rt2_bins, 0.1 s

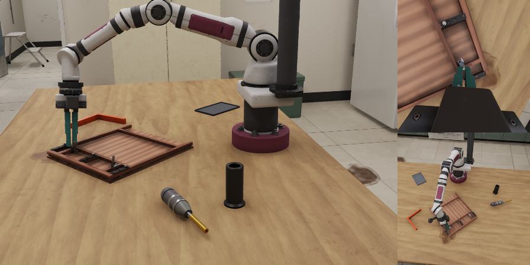R 551 -18 796, 7 22 -97, 96 24 12, 5. Camera 360 1285 1254, -13 -94 -33, -99 14 -2

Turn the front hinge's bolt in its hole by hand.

0 127 127 131 128 128 128 233
